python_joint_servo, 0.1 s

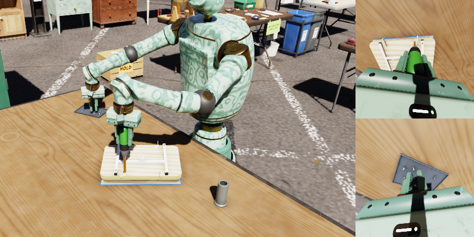R joints 63 32 -61 74 92 -113 171, 559 -263 33, -1 -11 -99, 99 -16 0, 14. L joints 76 34 -47 65 111 -137 -59, 606 333 187, 0 1 -100, 77 -64 -1, 33. Torso joints 293. Base. Camera 963 1350 849, -43 -77 -47, -89 46 6
right.servo_j([1.104, 0.554, -1.066, 1.290, 1.604, -1.980, 2.983])
right.gripper.move(0.014)
left.servo_j([1.327, 0.598, -0.815, 1.143, 1.932, -2.389, -1.031])
left.gripper.move(0.033)
torso.move(0.293)
base.move(0.000, 0.000, 0.000)

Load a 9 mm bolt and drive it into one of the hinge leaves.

left.servo_j([1.325, 0.599, -0.814, 1.142, 1.931, -2.388, -1.033])
left.gripper.move(0.023)
